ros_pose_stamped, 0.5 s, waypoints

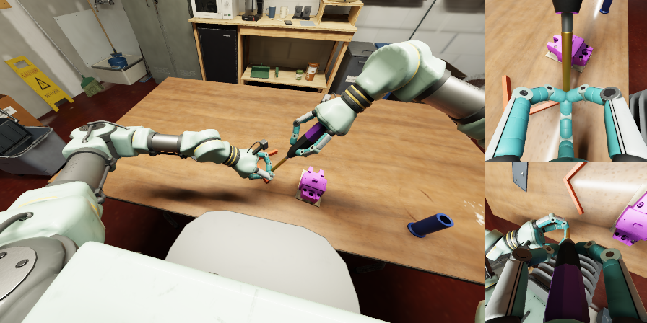R 447 -70 231, -15 51 -85, -45 -80 -40, 26, tips 0 -19 146, 20 12 146, -17 11 146. L 430 -6 105, 23 -75 -62, -74 -55 39, 0, tips 0 8 131, 7 -4 132, -6 -4 131. Base. Camera 101 16 559, 61 14 -78, 22 -98 0
right_pose: {position: {x: 0.4474, y: -0.0699, z: 0.2312}, orientation: {x: -0.940, y: 0.204, z: 0.131, w: 0.240}}
right_gripper: {position: 0.0257}
right_thumb: {thumb_x: 0.0000, thumb_y: -0.0194, thumb_z: 0.1456}
right_index: {index_x: 0.0199, index_y: 0.0116, index_z: 0.1460}
right_middle: {middle_x: -0.0170, middle_y: 0.0107, middle_z: 0.1458}
left_pose: {position: {x: 0.4295, y: -0.0059, z: 0.1046}, orientation: {x: 0.837, y: -0.329, z: 0.273, w: 0.341}}
left_gripper: {position: 0.0000}
left_thumb: {thumb_x: 0.0000, thumb_y: 0.0083, thumb_z: 0.1314}
left_index: {index_x: 0.0068, index_y: -0.0040, index_z: 0.1315}
left_middle: {middle_x: -0.0063, middle_y: -0.0037, middle_z: 0.1310}
base: {forward: 0.0000, left: 0.0000, turn_left: 0.000}

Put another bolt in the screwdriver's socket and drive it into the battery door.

right_pose: {position: {x: 0.4498, y: -0.0680, z: 0.2307}, orientation: {x: -0.856, y: 0.440, z: 0.180, w: 0.202}}
right_gripper: {position: 0.0113}
right_thumb: {thumb_x: 0.0020, thumb_y: 0.0031, thumb_z: 0.1335}
right_index: {index_x: -0.0161, index_y: -0.0094, index_z: 0.1179}
right_middle: {middle_x: 0.0140, middle_y: -0.0023, middle_z: 0.1248}
left_pose: {position: {x: 0.4293, y: -0.0060, z: 0.1039}, orientation: {x: 0.837, y: -0.329, z: 0.273, w: 0.341}}
left_gripper: {position: 0.0003}
left_thumb: {thumb_x: 0.0000, thumb_y: 0.0068, thumb_z: 0.1306}
left_index: {index_x: 0.0041, index_y: -0.0029, index_z: 0.1296}
left_middle: {middle_x: -0.0037, middle_y: -0.0021, middle_z: 0.1295}
base: {forward: 0.0000, left: -0.0001, turn_left: 0.000}
